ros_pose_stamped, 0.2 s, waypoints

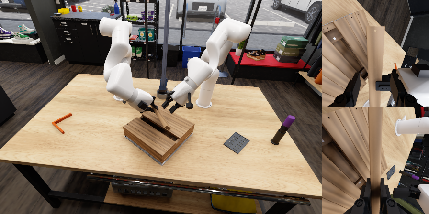R 439 -17 224, -35 61 -71, -36 61 70, 15. L 457 72 257, 35 -61 -71, 35 -62 70, 56. Camera 1147 87 807, -78 -7 -63, -11 99 3
right_pose: {position: {x: 0.4388, y: -0.0171, z: 0.2244}, orientation: {x: 0.239, y: -0.893, z: -0.368, w: 0.097}}
right_gripper: {position: 0.0151}
left_pose: {position: {x: 0.4570, y: 0.0722, z: 0.2567}, orientation: {x: 0.894, y: 0.238, z: 0.098, w: 0.368}}
left_gripper: {position: 0.0562}

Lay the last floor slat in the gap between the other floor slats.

right_pose: {position: {x: 0.4386, y: -0.0166, z: 0.2246}, orientation: {x: 0.239, y: -0.893, z: -0.368, w: 0.097}}
right_gripper: {position: 0.0000}
left_pose: {position: {x: 0.4689, y: 0.0535, z: 0.2366}, orientation: {x: 0.893, y: 0.237, z: 0.099, w: 0.370}}
